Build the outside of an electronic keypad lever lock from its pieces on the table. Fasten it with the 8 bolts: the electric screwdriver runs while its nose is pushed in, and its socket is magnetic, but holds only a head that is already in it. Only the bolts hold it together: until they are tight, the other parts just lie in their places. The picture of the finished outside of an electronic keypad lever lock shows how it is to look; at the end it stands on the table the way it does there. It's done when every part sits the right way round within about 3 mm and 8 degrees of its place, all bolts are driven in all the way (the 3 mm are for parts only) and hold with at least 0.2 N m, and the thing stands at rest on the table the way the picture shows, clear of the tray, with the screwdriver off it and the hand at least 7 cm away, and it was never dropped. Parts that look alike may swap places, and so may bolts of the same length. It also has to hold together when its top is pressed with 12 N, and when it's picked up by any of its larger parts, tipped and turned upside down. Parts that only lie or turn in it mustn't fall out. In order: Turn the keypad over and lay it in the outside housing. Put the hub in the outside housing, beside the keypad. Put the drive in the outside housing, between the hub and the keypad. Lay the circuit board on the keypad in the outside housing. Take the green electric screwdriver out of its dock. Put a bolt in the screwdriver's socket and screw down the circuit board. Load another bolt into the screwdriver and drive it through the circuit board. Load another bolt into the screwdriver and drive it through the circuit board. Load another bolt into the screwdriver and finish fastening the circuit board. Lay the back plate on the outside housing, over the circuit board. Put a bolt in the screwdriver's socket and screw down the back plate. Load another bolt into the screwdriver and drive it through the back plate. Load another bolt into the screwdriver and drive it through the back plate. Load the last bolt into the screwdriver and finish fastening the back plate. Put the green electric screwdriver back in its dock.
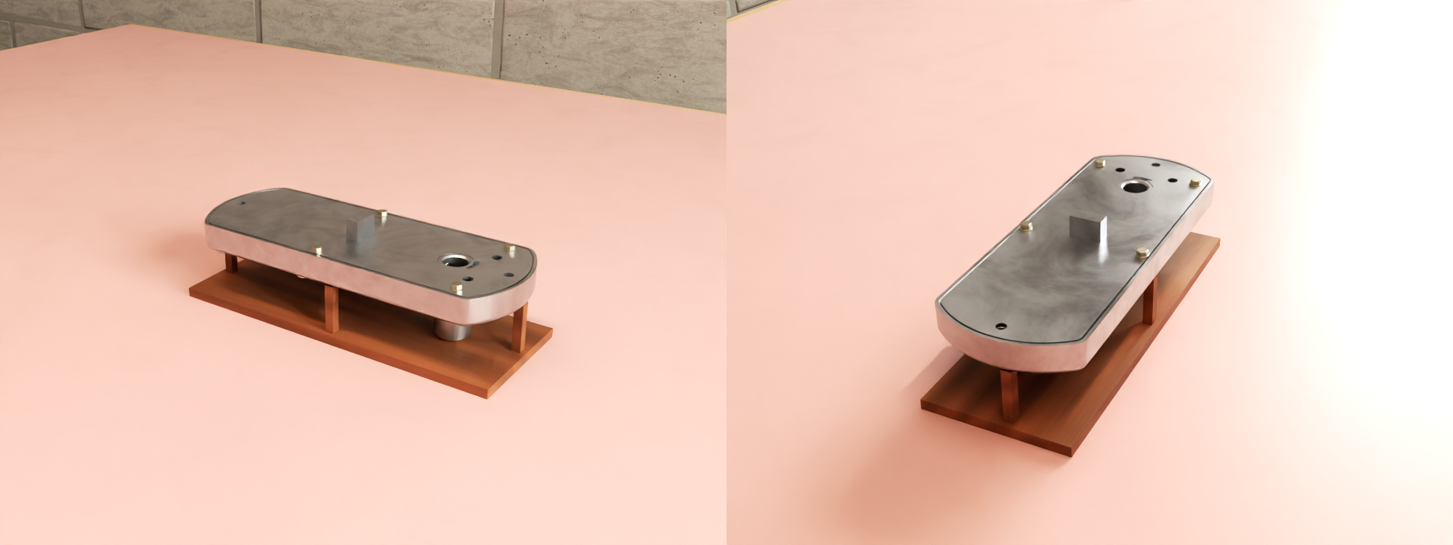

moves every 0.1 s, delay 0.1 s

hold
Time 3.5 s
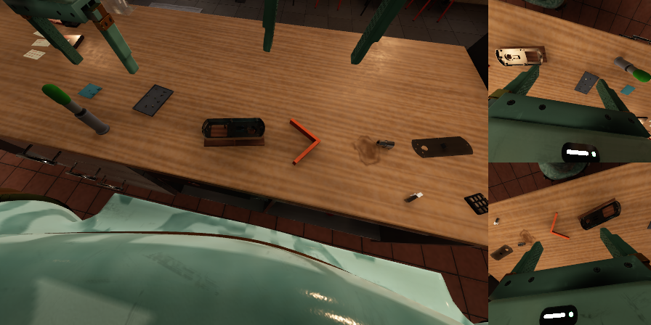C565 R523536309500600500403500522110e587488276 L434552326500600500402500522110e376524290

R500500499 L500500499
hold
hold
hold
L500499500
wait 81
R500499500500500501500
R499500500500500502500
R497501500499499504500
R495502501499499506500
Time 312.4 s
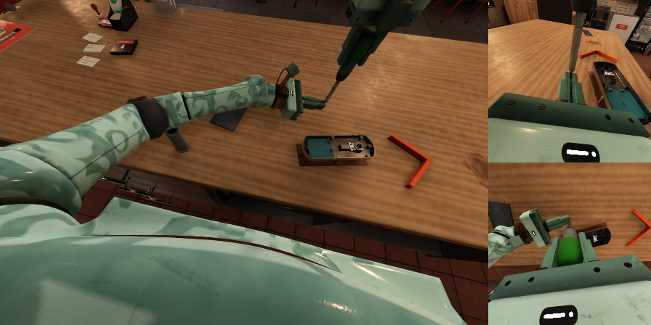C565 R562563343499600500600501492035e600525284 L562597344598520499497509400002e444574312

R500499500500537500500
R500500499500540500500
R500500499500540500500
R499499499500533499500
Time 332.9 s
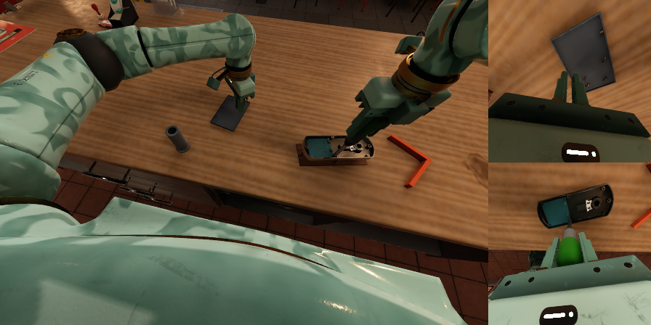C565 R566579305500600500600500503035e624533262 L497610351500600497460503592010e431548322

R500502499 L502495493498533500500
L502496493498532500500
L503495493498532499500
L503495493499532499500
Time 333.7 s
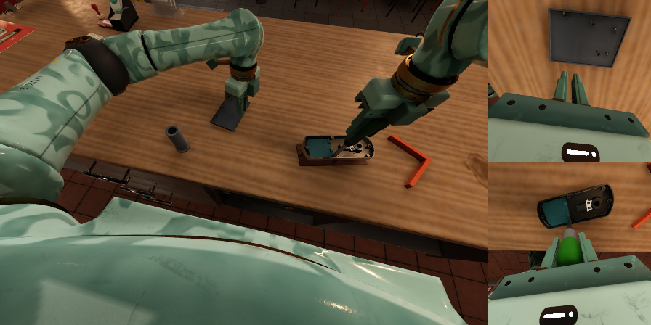C565 R566579305500600500600500503035e624534262 L498606346496600495557506582010e433551322

L498500504499533499500
R500502499 L497501507499532499500
L496502508500532499500
L496502509500533498500
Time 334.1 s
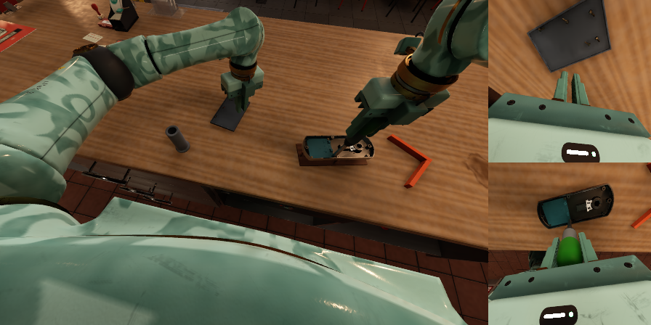C565 R566579305500600500600500503035e624534262 L497606348495600496590507544010e434553321

R500503499 L496503509500533498500
L497503510500533499500
L497503509500533499500
L497502509500533498500
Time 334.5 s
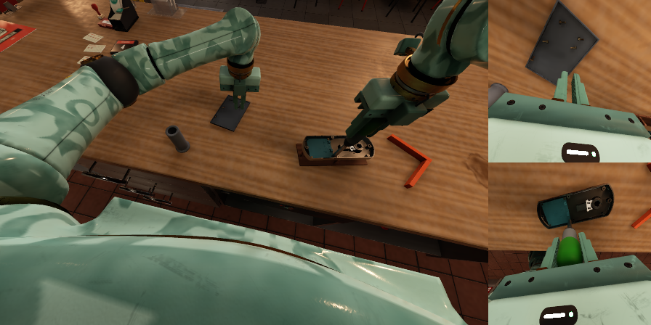C565 R566579305500600500600500503035e624534262 L496607352495600497600505500010e434557320

L497502509500533498500
L497502509501533499500
L497502509501533499500
L497503509500533499500
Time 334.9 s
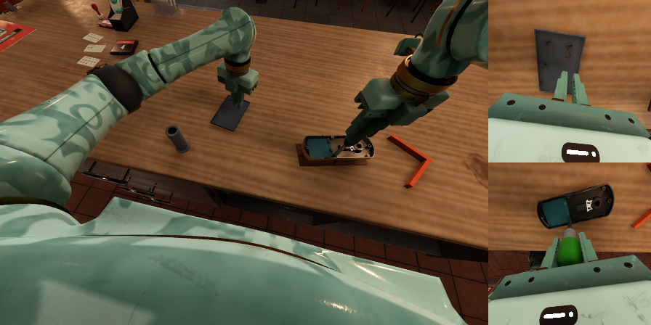C565 R566579305500600500600500503035e624534262 L494609356497600500584503445010e435561319

L497503508500532499500
L497503508500531499500
L497504508500529498500
R500503499 L498508506500522499500
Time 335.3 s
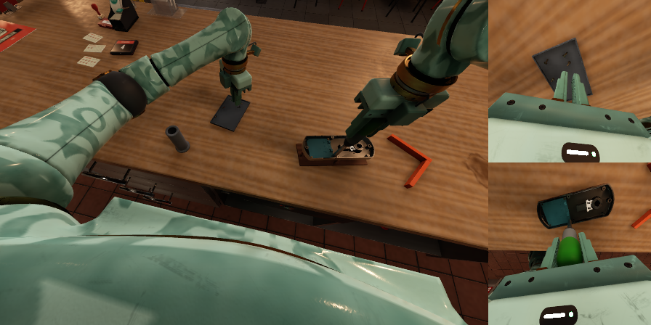C565 R566580305500600500600500503035e624534262 L493610360499600500548501412010e435563318

L499511504500515500500
L500510502500508499500
L499508500500503499500
L499506500
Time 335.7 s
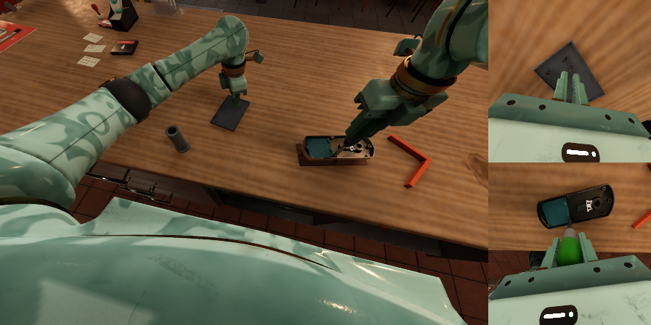C565 R566580305500600500600500503035e624534262 L493614362500600500530500405010e436566317

hold
hold
hold
hold
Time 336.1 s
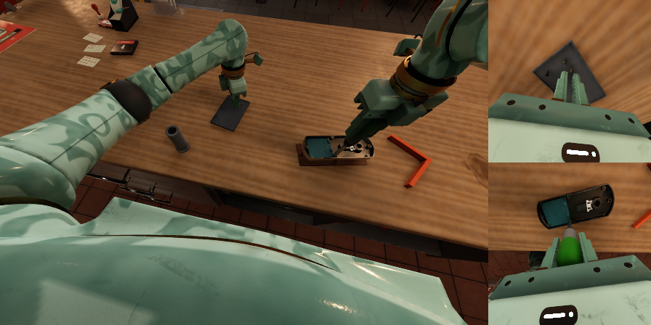C565 R566580305500600500600500503035e624534262 L492616362500600500530500405010e437567316

hold
hold
hold
hold
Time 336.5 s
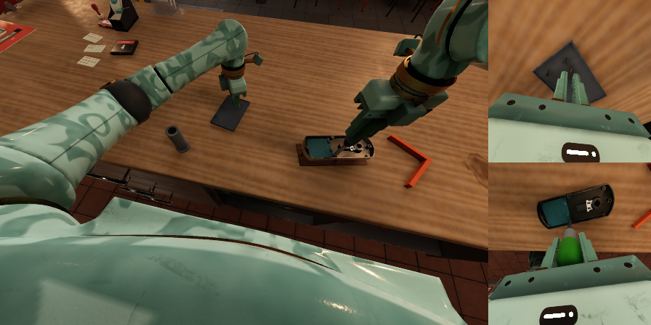C565 R566580305500600500600500503035e624534262 L492616362500600500530500405010e436567316

hold
hold
hold
hold
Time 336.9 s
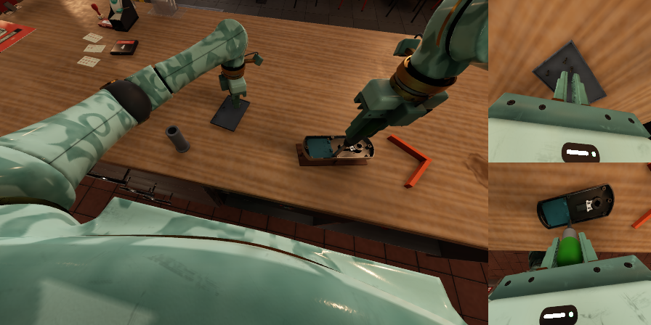C565 R566580305500600500600500503035e624534262 L492616362500600500530500405010e436567316

hold
hold
hold
hold
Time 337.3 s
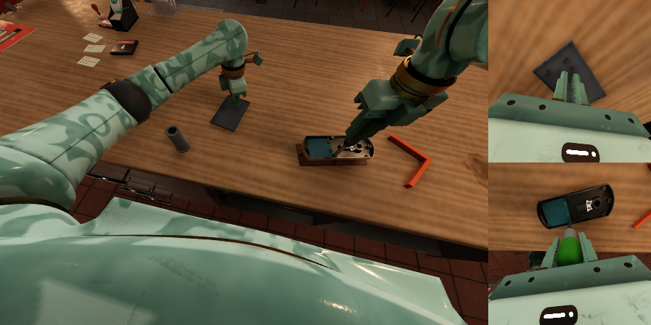C565 R566580305500600500600500503035e624534262 L492616362500600500530500405010e436567316

hold
hold
R500501500500499500500
R500499500500498500500
R500498500500498500500
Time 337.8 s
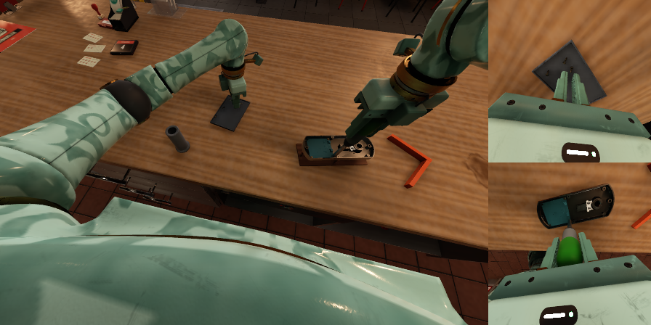C565 R566580305500600500600500504035e624534262 L492616362500600500530500405010e436567316

R500498500500498500500
hold
R500497499
hold
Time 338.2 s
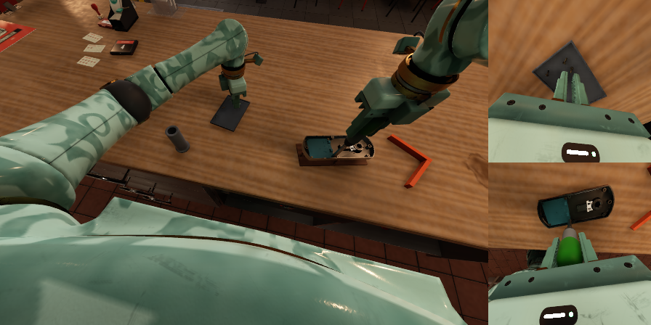C565 R566579305500600499600500506035e623534262 L492616362500600500530500405010e436567316

R500496500 L500500499
R500495500
hold
hold
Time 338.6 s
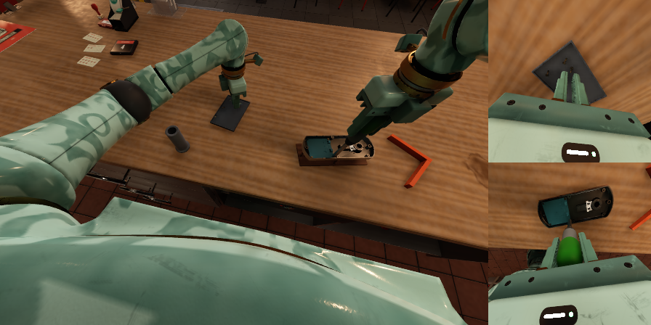C565 R567578305500600500600500506035e624533262 L492616362500600500530500405010e436567316

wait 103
R499496499
R499492499 L499501499501499500500
R500487499 L499503498501498500500
R500481499 L499506498
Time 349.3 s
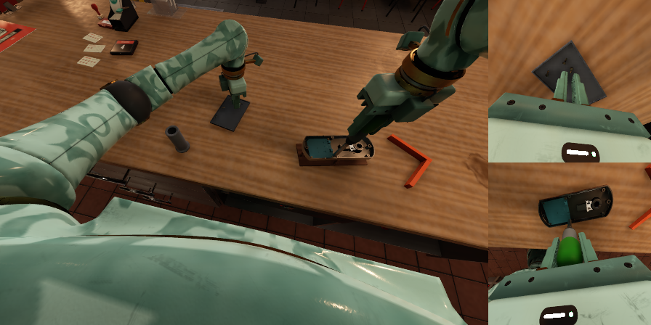C565 R566577305500600500600500506035e623532262 L492616362500600500530500405010e436567316

R500479499 L500506499500499500500
R500483499 L500505499
R500489500 L500503499
L500502500
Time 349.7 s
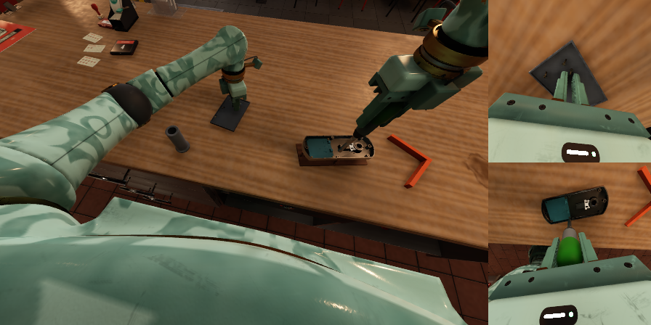C565 R567569305500600500600500506035e623527262 L492619361500600501532501405010e436569315

hold
hold
L499500499500500500490
hold
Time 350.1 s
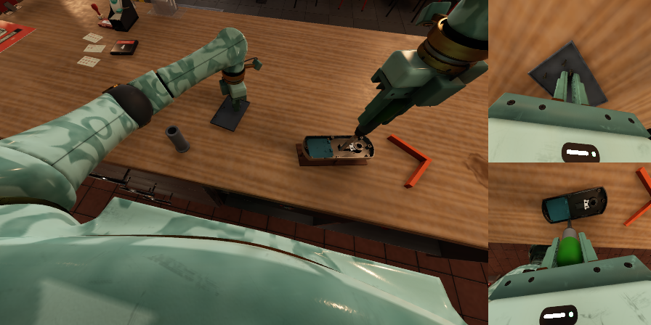C565 R567568305500600500600500506035e623526262 L492619361500600500532500405010e436569315

hold
L500500500
hold
hold
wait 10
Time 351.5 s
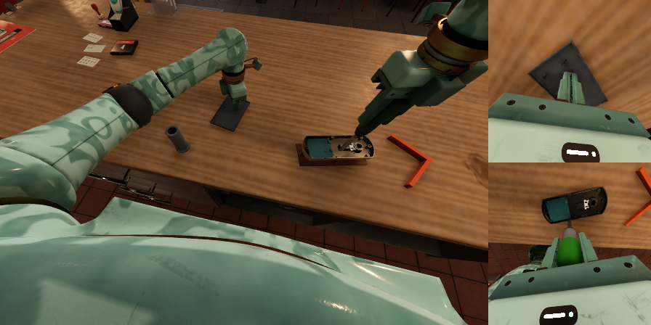C565 R567568305500600500600500506035e623526262 L492619361500600500532500405002e436569315

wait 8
R499497499 L500499500
R499494499 L500496500
R498491501500504500500 L500491499
R493489504500512500500 L500484498
R487489506500521500500 L502480497501499497500
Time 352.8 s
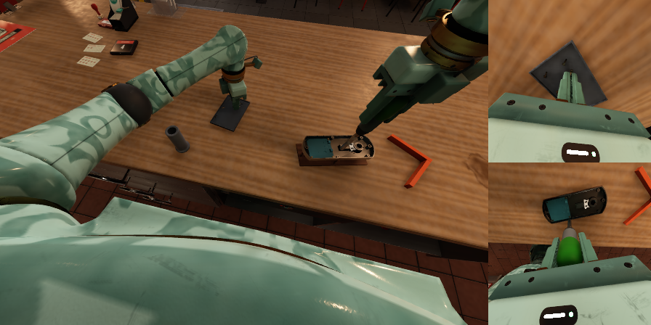C565 R566566305500600500600500503035e623525262 L492618361500600501532501405002e436568316

R482492509500530500500 L507481493503496492500
R478496512500537500500 L513485488505493486500e482512493
R476497513501540500500 L519491483507490480500
R476498514501541500500 L523495480508488475500
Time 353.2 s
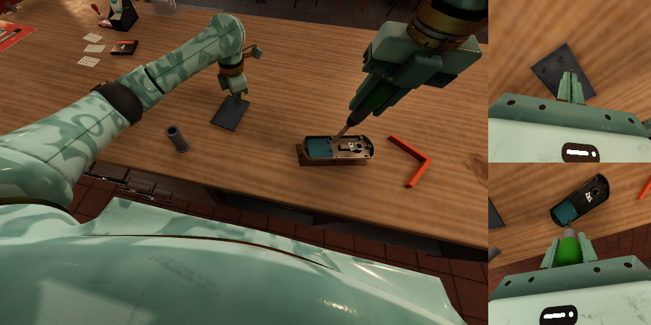C565 R559564310500600499592500460035e617518268 L496610358512599506538501407002e430569315

R476498513500541500500 L524496478510487473500
R476498513500541500500 L524496477510487472500
R476497514501541500500 L524496477510487471500
R476497514501541500500 L524495477511486471500
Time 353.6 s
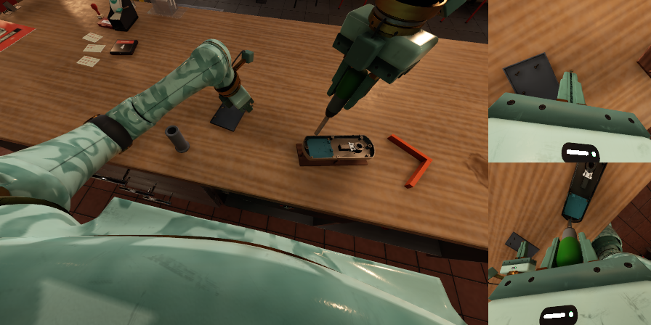C565 R548563316500600499550500413035e608510275 L506608349546586525554495416002e420582303

R476497513500541500500 L523494477511486471500e496541446
R476497513500541500500 L522493478511486471500
R476498514501541500500 L521493478511486472500
R476498514501540500500 L518493479511487474500
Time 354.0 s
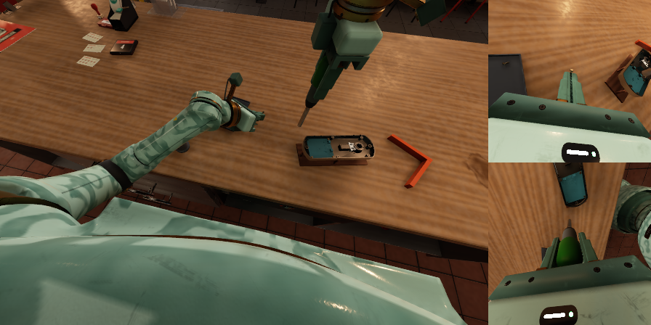C565 R538563322500600499488499401035e596502280 L516605339569554548566481427002e418599281

R477499513501536501500 L514493481509489478500e521524437
R479501511500529501500 L511494486507492483500
R483504509500519500500 L507496492504495490500
R486505508501510500500 L503497496502497495500
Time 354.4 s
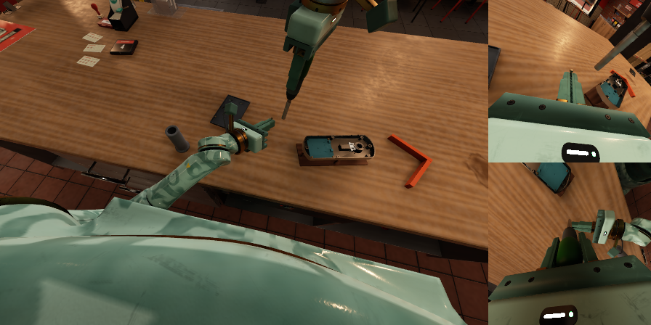C565 R527563328500600500438500421035e583497284 L522602332573523565568467435002e426609256

R491504505
R495503502
R498502500
L500499499
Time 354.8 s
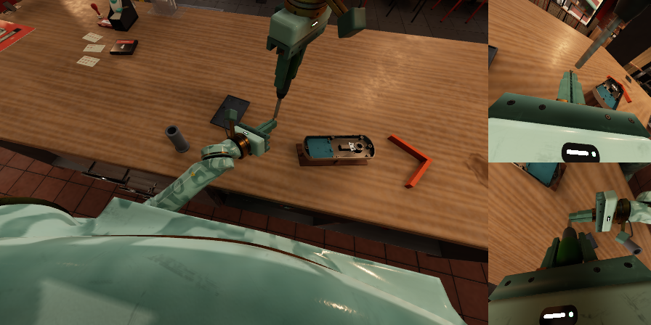C565 R523565331500600501431500427035e579498286 L523601331572519567569465436002e428610252

R500499499 L500499499
hold
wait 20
R500499500
R500501500499501500500
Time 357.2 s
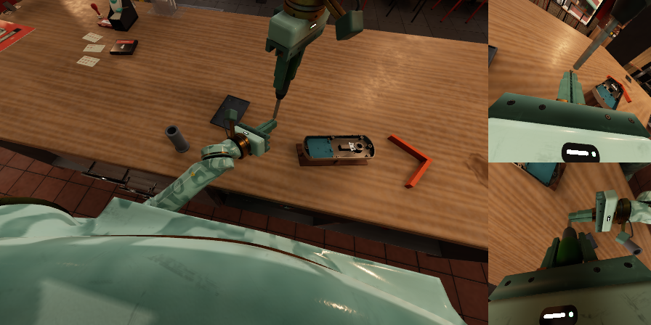C565 R523566331500600501432500427035e579498286 L523601331572519567569465436002e428610252

R499502500
R499502500
R500502500
R500501499
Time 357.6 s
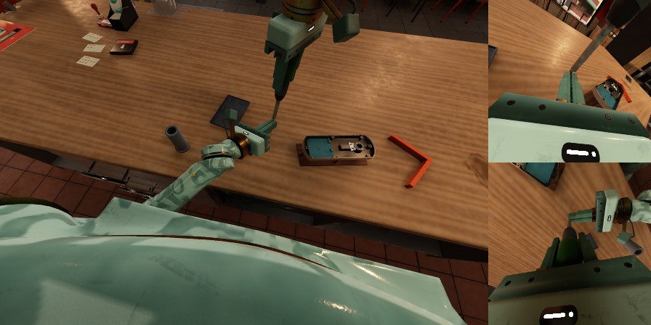C565 R523567331500600500431499428035e578499286 L523601331572519567569465436002e428610252

R500501499
R499500500
R499500500
R498499501
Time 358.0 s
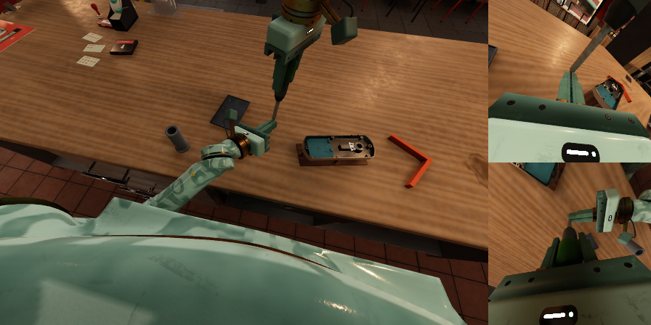C565 R523568331500600500431500428035e578499286 L523602331572519567569466436002e428610252

L500498500502500502500
L499499500506500506500
L499499500510501510500
L499499501511501511500
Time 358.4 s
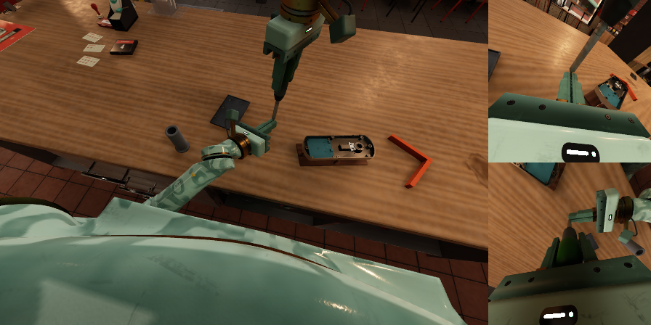C565 R522568332500600499431500428035e577500287 L523602331571520568570471435002e428610252

R500500499501495501500 L498499502511500511500
R500500499501485501500e504503500 L498499501511500510500
R500499499500474501500 L499498500509500508500e501500500
R500499500500466500500 L500498500
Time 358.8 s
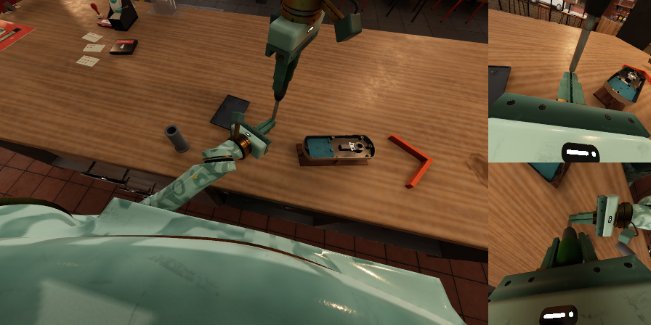C565 R522567331500600500444500417035e578500287 L522601331567520571573497432002e426610254

R500500499500462500500
R501501499500460501500
R501500500500463501500
R500500500500473500500
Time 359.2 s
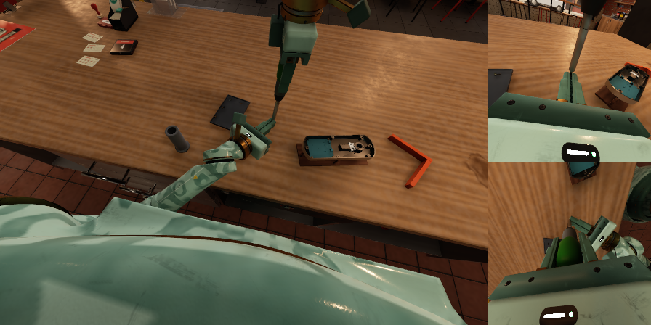C565 R523568332500600500492500400035e581506289 L522602332567520571573499432002e427610254

hold
R500499499500512500500
R500499499500530500500
R500499498500538500500
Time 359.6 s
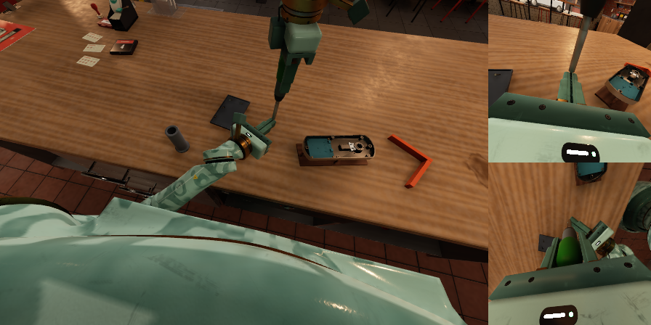C565 R523568332499600500501500400035e581509289 L522602332567520571573499431001e427610254

R499499498500539500500
R499500499500535500500e493484495
R499500499499527500500 Le501500500
R500499500500514500500
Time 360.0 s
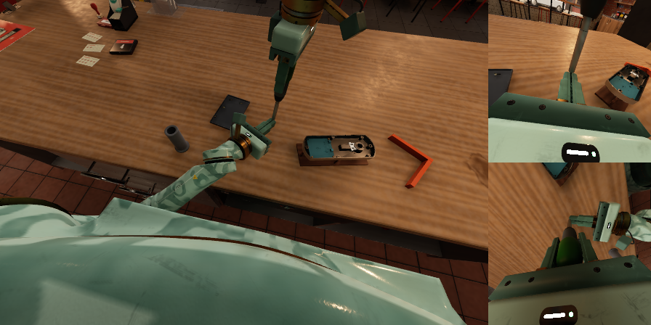C565 R522568331500600500448500415035e579501287 L522601331567520571573499432001e427610254

R500499499
hold
hold
R500499499500500500500 L500499500500500500514
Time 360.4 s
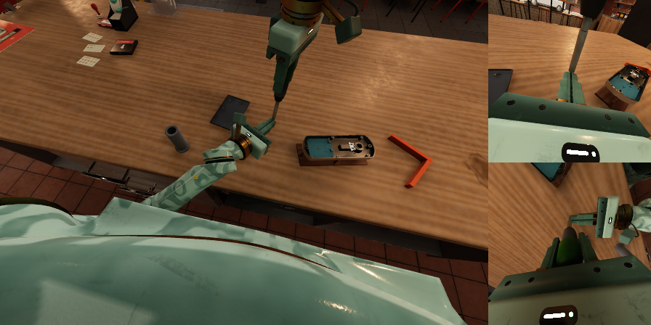C565 R523568331500600500442500419035e578500287 L522602332567520571573499432002e427610254

L500499499500500500508
R500498499
R500496500
R499494500
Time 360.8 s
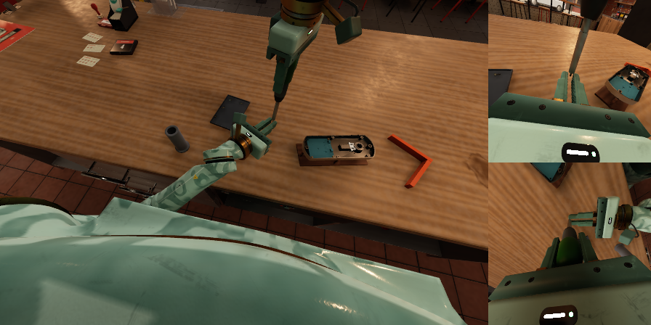C565 R523568331500600500442500419035e578500287 L522602332567520571573499432009e427610254

R499491500
R500489500
R500491499
R500493499
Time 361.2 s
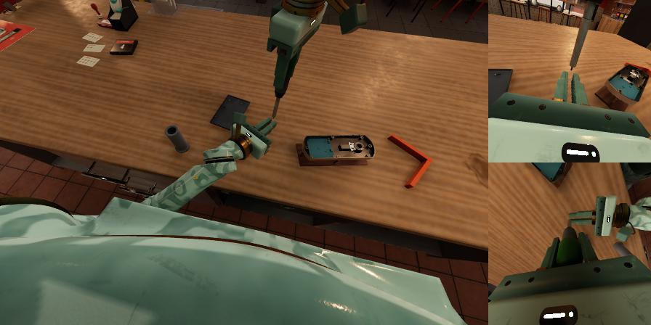C565 R523565332500600500442500419035e578499286 L522602332567520571573499432009e427610254

hold
hold
L500499500
hold
R500498499
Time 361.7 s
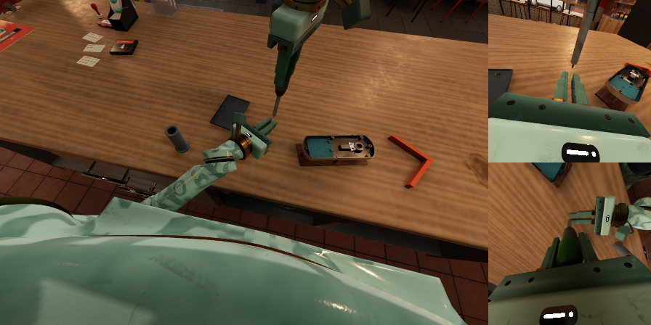C565 R523564331500600500442500419035e578498286 L522602332567520571573499432009e427610254

hold
hold
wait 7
R502498498
R506498497500501500500
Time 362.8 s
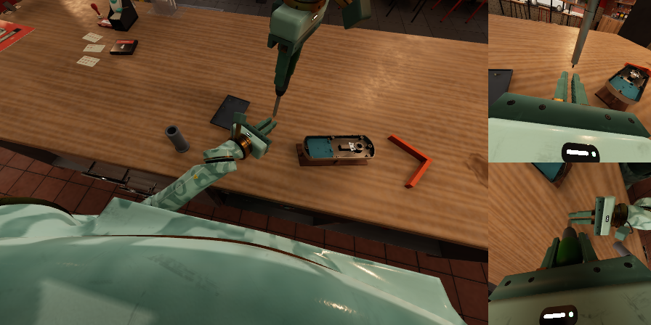C565 R523564331500600500442500419035e578498286 L522602332567520571573499432009e427610254

R515498493500505500500
R525500489500511500500
R534503485500519500500
R539506482500526500500
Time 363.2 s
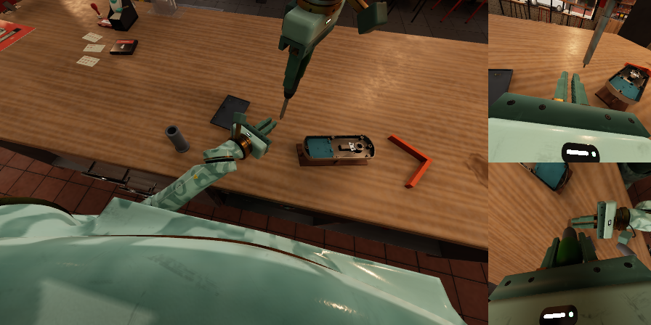C565 R527564329500600500437500422035e584496283 L522602332567520571573499432009e427610254

R538509483499527500500
R532512485499523500500
R523513489500515500500
R515514492500508500500
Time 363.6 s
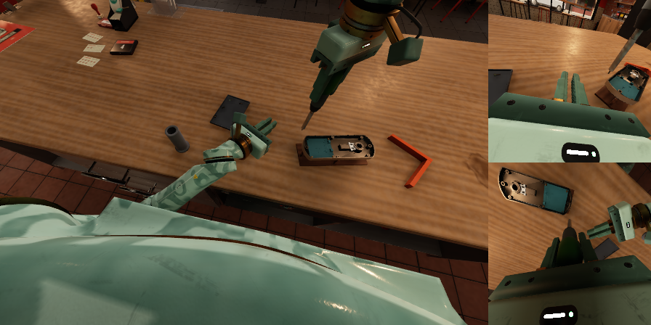C565 R545569322499600500411500454035e597494275 L522602332567520571573499432009e427610254

R509512495
R505509497
R503505499
R501502500
